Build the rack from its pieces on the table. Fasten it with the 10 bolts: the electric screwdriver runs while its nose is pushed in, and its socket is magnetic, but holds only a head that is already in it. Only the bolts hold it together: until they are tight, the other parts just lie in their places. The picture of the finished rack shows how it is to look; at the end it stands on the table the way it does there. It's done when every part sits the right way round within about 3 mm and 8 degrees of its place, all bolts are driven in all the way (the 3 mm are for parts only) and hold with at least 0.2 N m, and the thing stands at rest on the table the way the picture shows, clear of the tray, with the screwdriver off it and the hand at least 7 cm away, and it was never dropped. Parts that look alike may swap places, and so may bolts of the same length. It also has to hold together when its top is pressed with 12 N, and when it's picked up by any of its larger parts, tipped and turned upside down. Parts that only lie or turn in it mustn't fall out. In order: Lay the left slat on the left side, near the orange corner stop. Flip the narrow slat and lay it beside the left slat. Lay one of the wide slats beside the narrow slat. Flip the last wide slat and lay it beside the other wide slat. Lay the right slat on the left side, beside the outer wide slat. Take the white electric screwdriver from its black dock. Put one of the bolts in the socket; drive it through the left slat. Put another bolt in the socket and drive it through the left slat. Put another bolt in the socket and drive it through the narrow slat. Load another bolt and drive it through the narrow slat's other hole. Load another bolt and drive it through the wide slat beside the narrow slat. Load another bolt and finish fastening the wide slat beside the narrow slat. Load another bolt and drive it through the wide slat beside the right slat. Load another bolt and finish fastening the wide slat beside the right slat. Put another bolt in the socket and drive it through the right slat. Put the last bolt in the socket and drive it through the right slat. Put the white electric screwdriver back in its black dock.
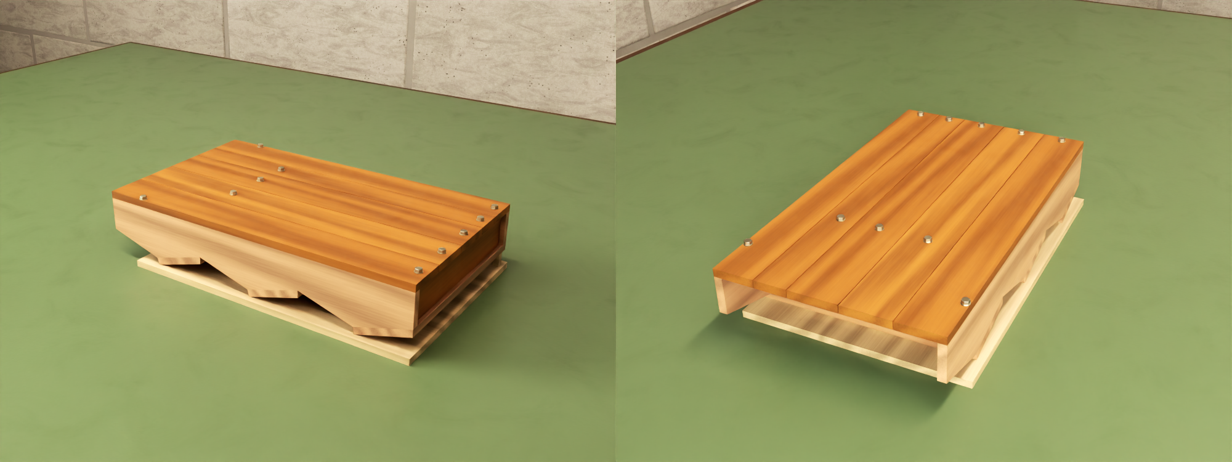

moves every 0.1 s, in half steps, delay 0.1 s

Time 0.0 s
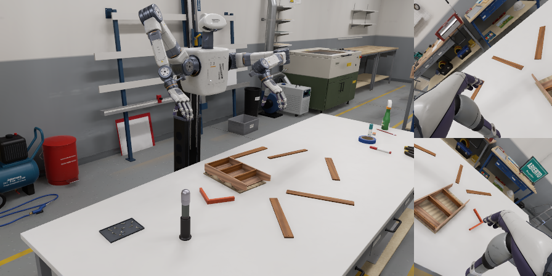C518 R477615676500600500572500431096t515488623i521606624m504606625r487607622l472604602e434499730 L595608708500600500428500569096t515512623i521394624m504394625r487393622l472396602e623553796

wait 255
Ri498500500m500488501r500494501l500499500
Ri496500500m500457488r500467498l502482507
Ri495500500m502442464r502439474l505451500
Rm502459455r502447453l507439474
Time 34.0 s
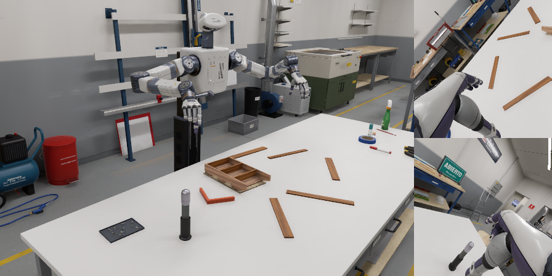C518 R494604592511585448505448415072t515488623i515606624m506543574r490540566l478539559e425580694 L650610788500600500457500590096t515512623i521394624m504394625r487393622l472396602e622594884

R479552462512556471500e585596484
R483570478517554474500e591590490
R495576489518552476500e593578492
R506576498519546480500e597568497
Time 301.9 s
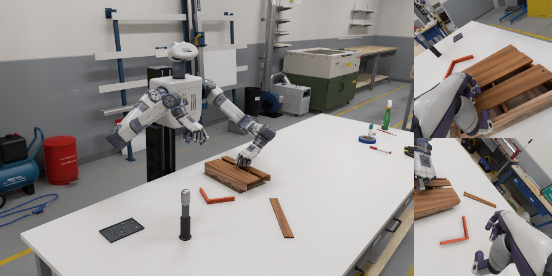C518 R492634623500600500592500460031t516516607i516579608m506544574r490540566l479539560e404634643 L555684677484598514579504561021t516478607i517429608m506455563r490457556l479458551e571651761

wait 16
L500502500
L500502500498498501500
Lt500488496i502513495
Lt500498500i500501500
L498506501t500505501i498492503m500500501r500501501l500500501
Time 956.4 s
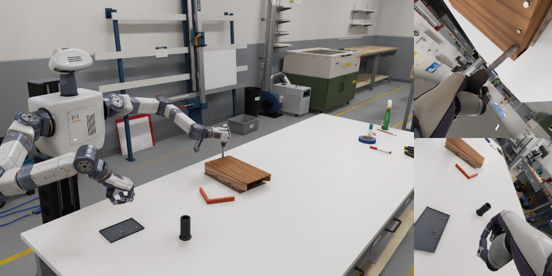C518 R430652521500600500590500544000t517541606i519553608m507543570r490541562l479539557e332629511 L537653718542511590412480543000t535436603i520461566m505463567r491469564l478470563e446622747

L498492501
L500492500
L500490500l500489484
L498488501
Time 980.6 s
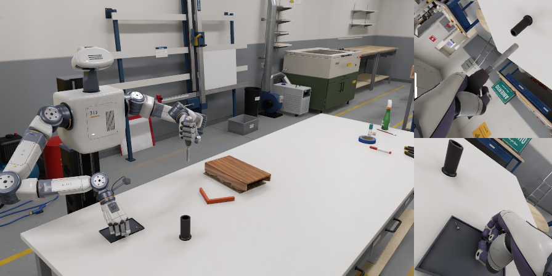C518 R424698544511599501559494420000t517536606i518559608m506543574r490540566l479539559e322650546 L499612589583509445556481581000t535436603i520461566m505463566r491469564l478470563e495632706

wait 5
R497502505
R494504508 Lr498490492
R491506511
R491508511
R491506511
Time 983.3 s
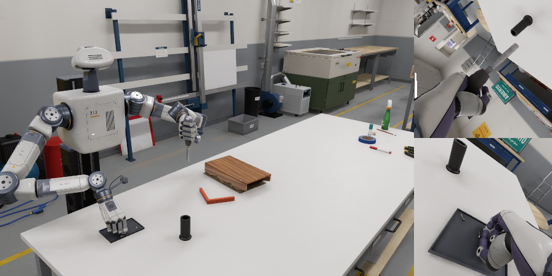C518 R421699549511599501559494420000t518541604i519554606m506544567r490541560l479540554e320651547 L499612589583509445556481581000t535436603i520461566m505463566r491469564l478470563e495632706

Rm500500497r500501497
Rl500501498
Rt500504499m500500497r500501498l500501498
Rm500501498r500501498
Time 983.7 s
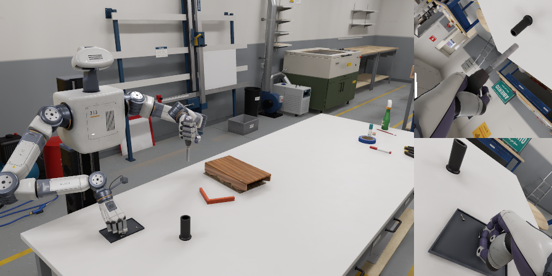C518 R421699549511599501559494420000t518541604i519553606m506544566r490542558l478541553e320651547 L499612589583509445556481581000t535436603i520461566m505463566r491469564l478470563e495632706

Rm500501498 Lr498490491
Rl500501499e491596578
hold
R494506500501500502500i501496498
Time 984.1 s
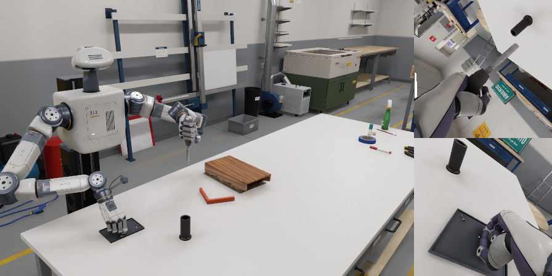C518 R422699549511599501560494420000t518542605i519553607m506545563r490543556l478542551e319655550 L499612589583509445556481581000t535436603i520461566m505463566r491469564l478470563e495632706

Lm500492493
R498506499
R499504498t500503499i500497499 L499500496
R499502498t500502499 L496498495i500494493
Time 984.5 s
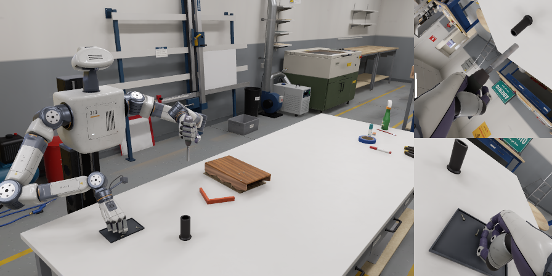C518 R421699549511599501560494420000t518542605i519553607m506545563r490543556l478542551e318663557 L499612589583509445556481581000t535436603i520461566m506463566r491469564l478470563e495632706

R499496498 L493496492501502502500
R499488498i500498499l501499500 L492494488
R499474498t500502500m500500501l501499501 L489492484499502504500m499492494
R500460500500498500500r500500501 L485490484499502504500
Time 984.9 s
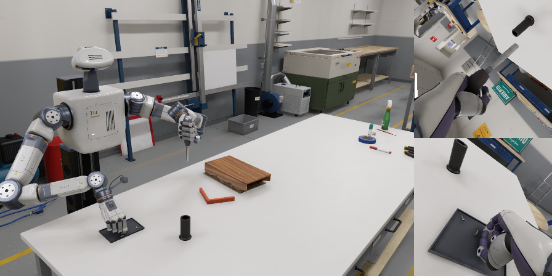C518 R421698548510599501560495420000t518542605i519553607m506545563r490543556l478542551e319662557 L498612588583509444556481580000t535436603i520461566m506463566r491469564l478470563e495632704

R500506500500500500500m500500502 L501500504500500500500l500489485
R500522500l500500501
Rr500500501 Li500494492
hold
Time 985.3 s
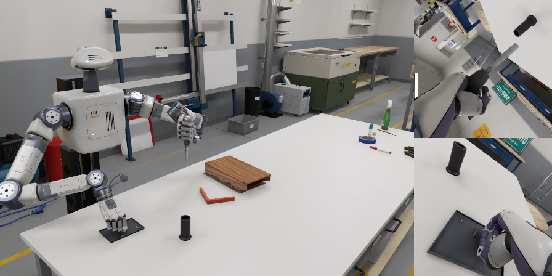C518 R421698548510599501560495420000t518542605i519553607m506545565r490543557l478541552e319663557 L498612587583509444556481580000t535436603i520461566m505463566r491469564l479470563e495632704

Lm500492494r499489491
hold
hold
hold
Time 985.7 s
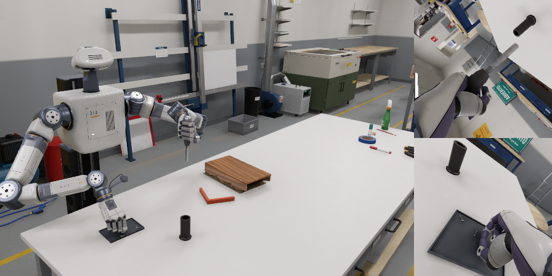C518 R421697548510599501560495420000t518542605i519553607m506545565r490542558l478541553e319662557 L498611587582509444556481580000t535436603i520461566m505463566r491469564l479470563e495632704

hold
R500494500t500500499i500499500m500500502r500499501l501499501
R498486501t500497500i500502500m500498504r500500503l501499503
R492480494499502498500t500494501i499505501m500497506r500498506l501498505
R480478487t500494501i499505501m500500506r500500504 Ll499489485
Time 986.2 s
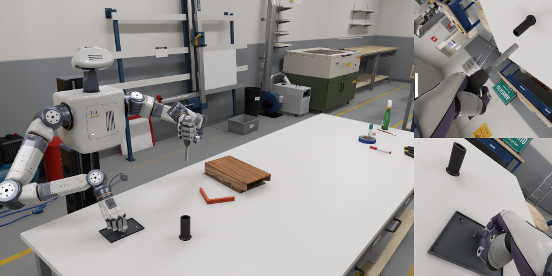C518 R421696548510599501560495420000t517540605i519554607m506543568r490542560l479540555e319662556 L498611587582509444557481580000t535436603i520461566m505463566r491469564l479470563e495632704

R480484487m500501505r500500502l500499504
R488492493r500500502l500500502 Li501494492
Rr500499503
Rr500499501
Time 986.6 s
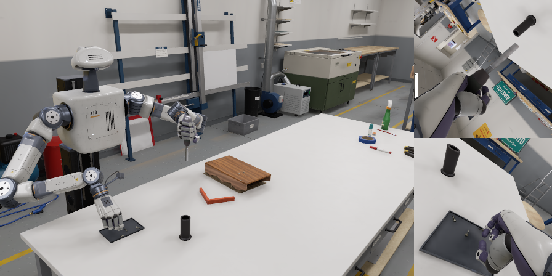C518 R418693546511599501559494420001t517535606i518559608m506543574r490541565l479539559e316660555 L498611587582509444557481580000t535436603i520461566m505463566r491469564l479470563e495632704

Rr500499501
Li500494492
hold
hold
hold
hold
hold
hold
hold
hold
hold
hold
hold
Lr498490491
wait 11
Li500494491
hold
R502498491500504500500
R509494466500512500500
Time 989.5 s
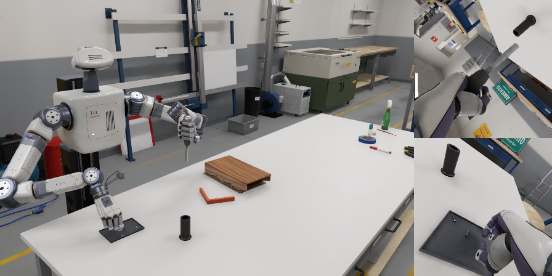C518 R418693546511599501559494420001t517535606i518559608m506543574r490540566l479539559e316660555 L498611587582509444556481580000t535436603i520461566m505463566r491469564l479470563e495632704

R514492454501516502500
R511494468501512502500
R505498488 Ll499489485
hold
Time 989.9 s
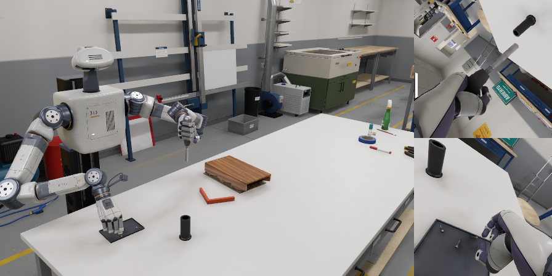C518 R420692540510599500552495415001t517535606i518559608m506543574r490540566l479539559e320660554 L498612587582509444556481580000t535436603i520461566m505463566r491469564l479470563e495632704

hold
hold
Li500494492
hold
hold
Lr499489492
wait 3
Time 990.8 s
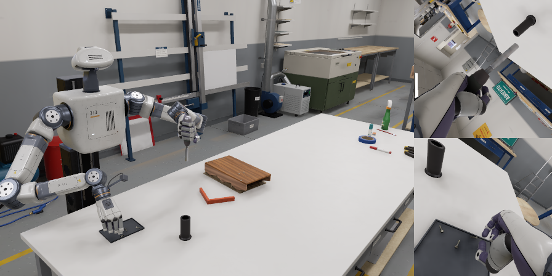C518 R420692540510599500552495415001t517535606i518559608m506543574r490540566l479539559e320660555 L498611587582509444556481580000t535436603i520461566m505463566r491469564l478470563e495632704

Lr499490491
hold
hold
hold
hold
hold
Ll499489484
Lr498490491
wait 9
R500498500
R498494501
R501490502500494500500
R502486501500482500500
R506486500502466499500t500489500i499511499
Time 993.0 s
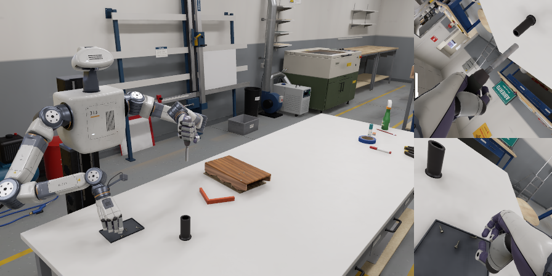C518 R420691540510599500553495415001t517535606i518559608m506543574r490540566l479539559e320660554 L498611587582509444557481580000t535436603i520461566m505463566r491469564l478470563e495632704

R509486502502448501500t498479504i497522503e476458474
R511488503505434503500t497480511i497525512
R512490507506422505500t498483510
R515492508506416505500t498491506
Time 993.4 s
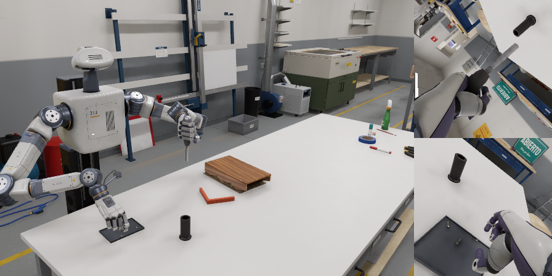C518 R422689540508600504577497436030t516517612i515580614m506544574r490540566l479539559e316653550 L498611587582509444556481580000t535436603i520461566m505463566r491469564l478470563e495632704

R517494508506412505500t497495503
R516494506504412505500t498498501
R517494508504412505500t501499500
R517494510502412506500 Li501494492
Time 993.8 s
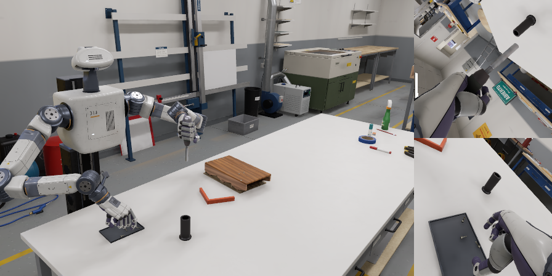C518 R424688542499600510599502488043t513507619i515587620m506544574r490540566l479539559e319646545 L498611587582509444556481580000t535436603i520461566m505463566r491469564l478470563e495632704

R517494510502412506500t502500500
R515494510500412506500 Ll500489484
R515494510497414505500
R516494512497414505500 Li500494492
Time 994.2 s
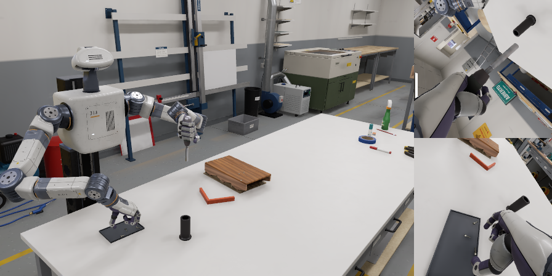C518 R427687544489599506585506552043t515507618i515587620m506544574r490540566l479539559e337645542 L498611587583509444556481580000t535436603i521461566m505463566r491469564l479470563e495632704

R516494512497414505500
R516494512495412506500
R514494511493412504500 Lr499489492
R514492511493414504500 Ll499489485
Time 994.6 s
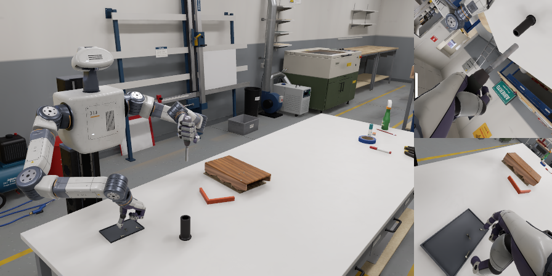C518 R430686546485599497548510587043t515507619i515587620m506544574r490540566l479539559e350642542 L498611587583509444556481580000t535436603i520461566m505463566r491469564l479470563e495632704

R512494511493412504500
R514494511494414502500e568454505
R514494511494412500500e558432498 Lr499490491
R513494509494414500500e551424496
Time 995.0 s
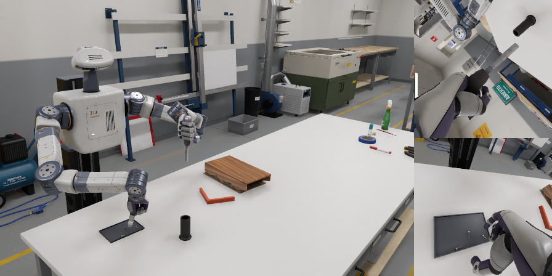C518 R433685547489598485491514599043t515507619i515587620m506544574r490540566l479539559e365637544 L498611587583509444556481580000t535436603i520461566m505463566r491468564l479470563e495632704

R510498512494416500500e544436500
R509502510494422500500e536444502
R509504508495434497500
R506510505498450499500e516480506 Lr498490491
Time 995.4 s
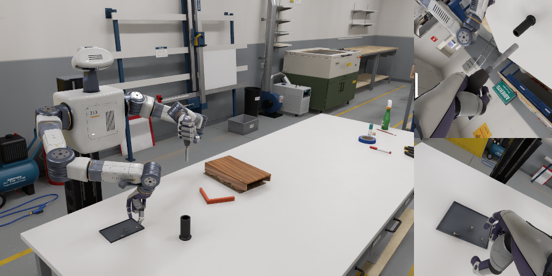C518 R435684549500597477440519578043t515507619i515587620m506544574r490540566l479539559e374624544 L498612587582509444556481580000t535436603i520461566m505463566r491469564l479470563e495632704

R503512503499470498500
R502510501499486498500
R501508502500494500500
hold
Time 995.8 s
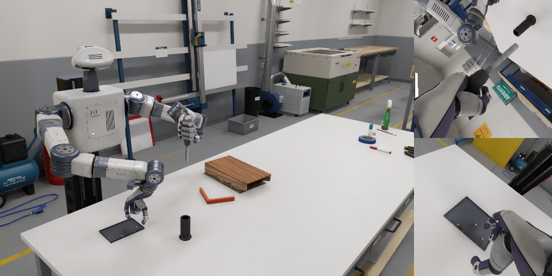C518 R436686550507597477423520560043t515507619i515587620m506544574r490540566l479539559e376621545 L498611587582509444556481580000t535436603i520461566m505463566r491469564l479470563e495632704

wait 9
Li500494493
hold
hold
hold
hold
hold
hold
Li500494492
hold
hold
hold
Lr499489492
hold
hold
hold
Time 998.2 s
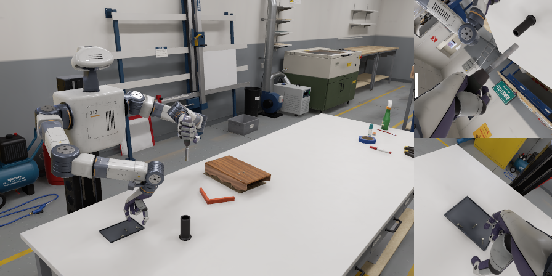C518 R436686550507597477422520559043t515507619i515587620m506544574r490540566l479539559e377622545 L498611587582509444556481580000t535436603i520461566m505463566r491468564l479470563e495632704

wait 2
Lr498490491
R497502497
R490504493
R481510485
R470514477
R469518474
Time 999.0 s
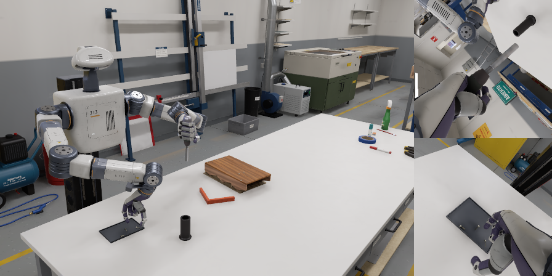C518 R434688548507597476422520559043t515507619i515587620m506544574r490540566l479539559e375622544 L498611587582509444557481580000t535436603i520461566m505463566r491469564l479470563e495632704

R473522479
R484522488
R495520497
R503514503
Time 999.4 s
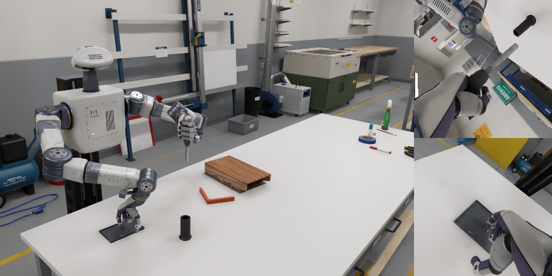C518 R430692544507597477422520559043t515507619i515587620m506544574r490540566l479539559e370624542 L498611587582509444557481580000t535436603i520461566m505463566r491469564l479470563e495632704

R509508508
R511502509
R514500511
R516500512
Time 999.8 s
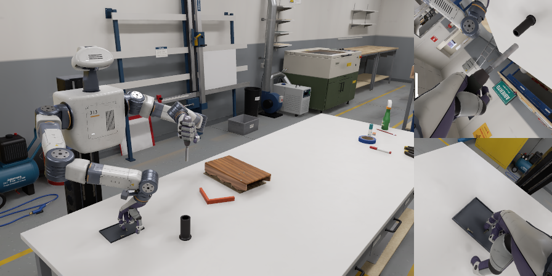C518 R431693545507597476422520559043t515507619i515587620m506544574r490540566l479539559e372625543 L498611587582509444556481580000t535436603i520461566m505463566r491469564l479470563e495632704

R519500509
R521500506 Lr499490491
R520500503
R516500499
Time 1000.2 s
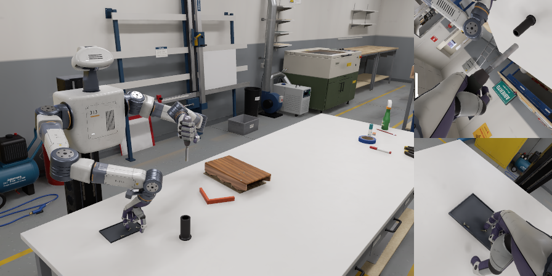C518 R435693547507597477422520559043t515507619i515587620m506544574r490540566l479539559e375625545 L498611587582509444556481580000t535436603i520461566m505463566r491469564l479470563e495632704

R512498499i500500499
R506492500
R501482502
R499476504
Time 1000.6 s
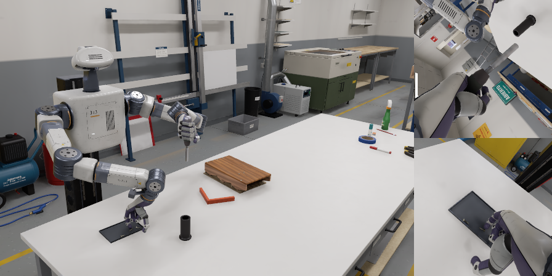C518 R437692547507597477422520559043t515507619i515586619m506544574r490540566l479539559e378625547 L498612587582509444556481580000t535436603i520461566m505463566r491469564l479470563e495632704

R497474505502500501500
R496482507508500506500t500508493i501488489
R492492509511502509500t501512488e509494502
R491500511512502511500t501510490i501490492
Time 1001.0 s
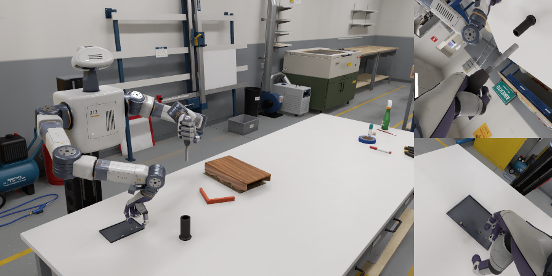C518 R437688548505598480422516560033t515513615i516578612m506544574r490540566l479539559e378623546 L498611587582509444556481580000t535436603i520461566m505463566r491469564l479470563e495632704

R491502511512502511500t501508495i501493498 Li500494491
R493502512514502511500t502508498i502487499e513496509
R491502513514502511500t502509499i502488500
R493502510514502511500t501507500i501495500e515494508
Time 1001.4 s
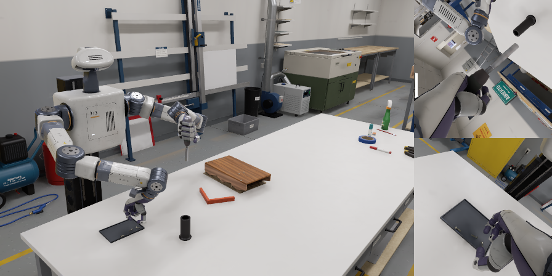C518 R435689551497599488422505562015t517524607i518565608m506544574r490540566l479539559e380623547 L498611587582509444556481580000t535436603i520461566m505463566r491469564l479470563e495632704

R491506511514502511500t500506500i500496500
R495508510510500507500t500506500e513498509
R496514507506500505500t499500499i500497499
R499516502t501504497i502490496m500500498r500501498l500500498e510498505 Lr498490491
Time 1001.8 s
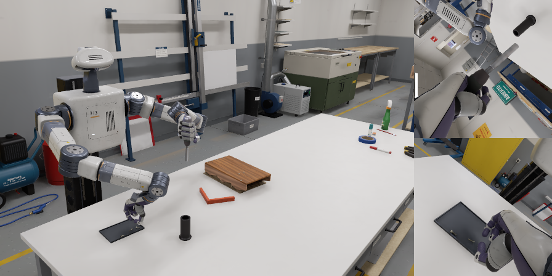C518 R433690553491600496422496563004t518533607i518560608m506544574r490540566l479539559e382623549 L498611587582509444556481580000t535436603i520461566m505463566r491469564l479470563e495632704

R498518501t501512493i503485491m500500497r500500497l500500497
R499510498500500500500t502517490i503483489m500500497r500500497
R500504500t499498503i498508504m500500502r500500502l500500502
Rr500500502l500500502
